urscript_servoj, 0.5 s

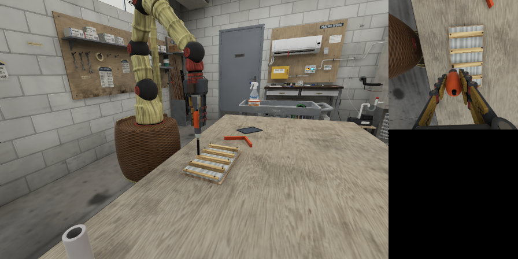R joints 21 -10 30 115 0 44 74, 408 -141 949, 2 0 -100, 100 -8 2, 34. Torso joints 141. Base. Camera 712 -817 1141, -41 86 -29, 91 42 -3
servoj([0.3623, -0.1784, 0.5198, 2.0111, 0.0053, 0.7706, 1.2841])
rq_move(190)
set_torso([0.141])
set_base([0.000, 0.000, 0.0000])

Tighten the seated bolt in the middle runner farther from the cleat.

servoj([0.3624, -0.1748, 0.5235, 2.0122, 0.0052, 0.7665, 1.2840])
rq_move(209)
